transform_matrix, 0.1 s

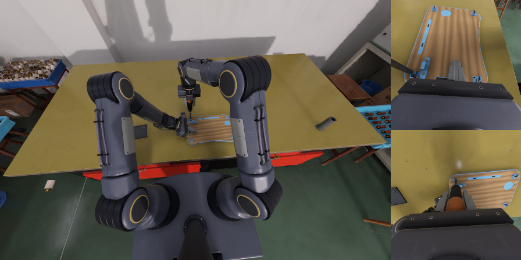R 545 -18 161, 1 0 -100, 0 -100 0, 34. L 444 -38 26, 0 -78 -63, -100 -1 0, 0. Base. Camera 40 -5 719, 51 -5 -86, -9 -100 0
right matrix: 1.000 -0.002 0.014 0.545 -0.002 -1.000 0.003 -0.018 0.014 -0.003 -1.000 0.161; gripper: 0.034
left matrix: 0.006 -1.000 0.002 0.444 -0.632 -0.005 -0.775 -0.038 0.775 0.003 -0.632 0.026; gripper: 0.000
base: 0.000 0.000 0.000

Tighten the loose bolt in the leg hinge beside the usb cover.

right matrix: 1.000 -0.002 0.012 0.544 -0.002 -1.000 0.005 -0.019 0.012 -0.005 -1.000 0.159; gripper: 0.024
left matrix: 0.008 -1.000 0.000 0.444 -0.641 -0.006 -0.767 -0.038 0.767 0.006 -0.641 0.020
